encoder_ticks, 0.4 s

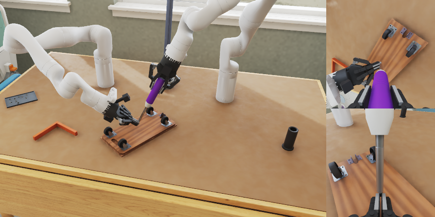R joints -30 77 -68 103 26 38 78, 435 -49 63, -26 72 -64, 94 34 0, 2. L joints -28 31 -78 115 32 37 116, 396 51 230, 15 -42 -90, 3 91 -42, 37. Camera 1430 303 868, -80 -18 -57, -22 98 0
1709,2929,1278,3216,2347,2481,2937,2,1733,2406,1157,3359,2412,2466,3363,37

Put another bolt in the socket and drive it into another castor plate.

1709,2928,1278,3216,2346,2481,2937,0,1755,2411,1181,3366,2425,2446,3351,27
